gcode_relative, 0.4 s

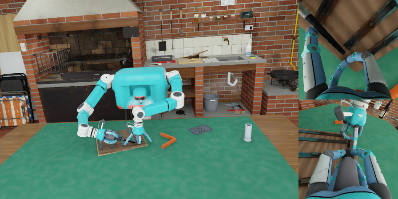R 543 -99 829, -16 92 -35, 88 -3 -48, 23, tips 0 -17 123, 17 0 123, 0 19 122, -19 0 123. L 523 41 780, 3 -9 -100, -92 -39 1, 0, tips 0 5 112, 87 0 116, 0 -6 111, -87 0 116. Base. Camera 1813 334 1543, -93 -14 -33, -13 99 -7

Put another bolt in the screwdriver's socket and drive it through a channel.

T1 G91 G1 X0.0 Y0.0 Z0.0 A0.0 B0.0 C0.0 S7.6
T1 M100 (index) -1.0 -1.0 0.0
T2 G91 G1 X0.2 Y0.7 Z-5.5
